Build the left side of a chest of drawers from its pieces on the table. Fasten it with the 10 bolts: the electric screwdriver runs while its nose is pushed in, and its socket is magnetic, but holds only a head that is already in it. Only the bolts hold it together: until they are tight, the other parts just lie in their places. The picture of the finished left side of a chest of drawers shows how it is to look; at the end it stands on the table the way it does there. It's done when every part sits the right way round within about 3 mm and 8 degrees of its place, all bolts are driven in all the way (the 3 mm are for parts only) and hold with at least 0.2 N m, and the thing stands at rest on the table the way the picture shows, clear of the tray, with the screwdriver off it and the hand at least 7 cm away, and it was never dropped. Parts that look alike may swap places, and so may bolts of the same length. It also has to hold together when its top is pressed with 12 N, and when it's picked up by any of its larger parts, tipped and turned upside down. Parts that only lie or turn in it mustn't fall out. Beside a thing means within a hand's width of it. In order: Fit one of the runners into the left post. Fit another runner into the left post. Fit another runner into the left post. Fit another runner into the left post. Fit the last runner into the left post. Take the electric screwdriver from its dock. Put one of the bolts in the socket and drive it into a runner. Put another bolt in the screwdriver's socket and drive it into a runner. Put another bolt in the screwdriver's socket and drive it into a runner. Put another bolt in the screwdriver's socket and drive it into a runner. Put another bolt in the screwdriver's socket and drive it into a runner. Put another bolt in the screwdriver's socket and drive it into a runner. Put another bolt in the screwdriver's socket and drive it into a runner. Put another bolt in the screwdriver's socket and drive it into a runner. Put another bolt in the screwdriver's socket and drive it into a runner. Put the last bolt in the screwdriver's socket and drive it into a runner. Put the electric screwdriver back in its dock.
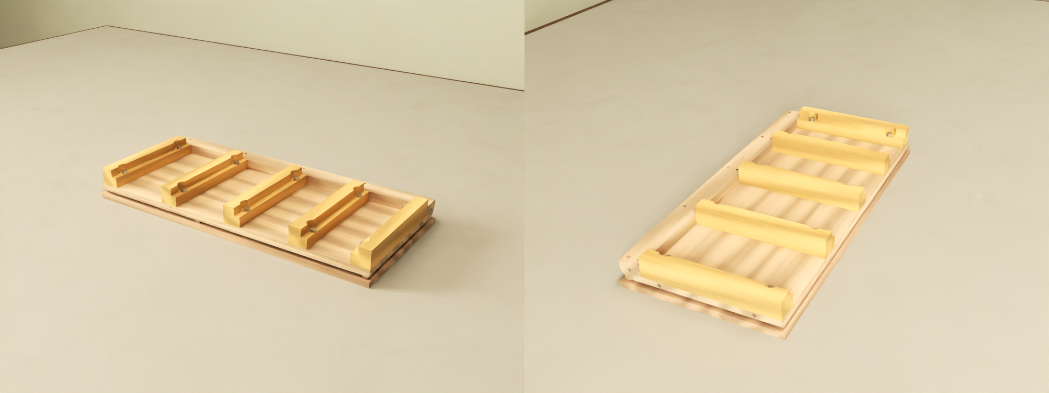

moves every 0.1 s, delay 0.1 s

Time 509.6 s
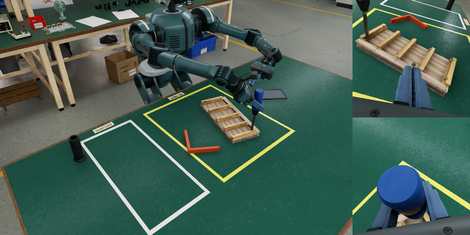C537 R588654476577563497496499400035e481614515 L589660534434543438431499572002e616643642

hold
hold
hold
hold
hold
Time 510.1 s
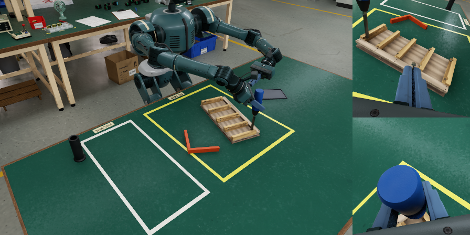C537 R588654476577563497496499400035e481614515 L589660534434543438431499572002e616643642

hold
hold
hold
hold
hold
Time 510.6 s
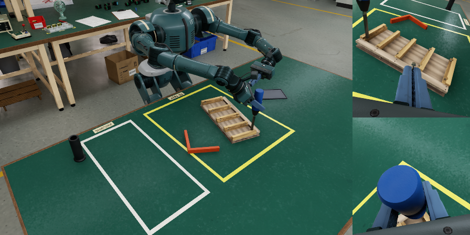C537 R588654476577563497496499400035e481614515 L589660534434543438431499572002e616643642

hold
hold
hold
hold
hold
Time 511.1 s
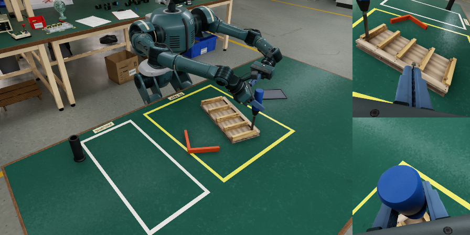C537 R588654476577563497496499400035e481614515 L589660534434543438431499572002e616643642

hold
hold
hold
hold
hold
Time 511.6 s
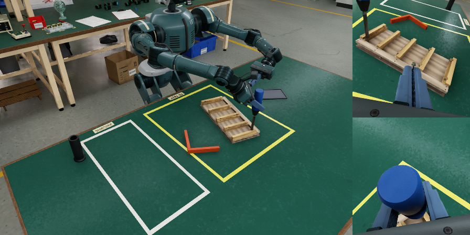C537 R588654476577563497496499400035e481614515 L589660534434543438431499572002e616643642

hold
hold
hold
hold
R500507500
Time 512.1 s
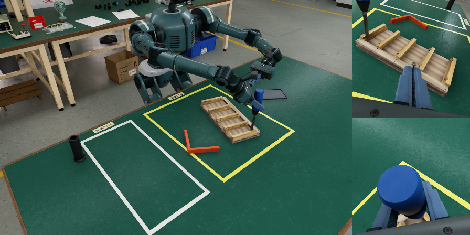C537 R588654476577563497496499400035e481614515 L589660534434543438431499572002e616643642

R500503500
R500498500
R501498504497500501500
R503500509493500502500
R504501511491500503500
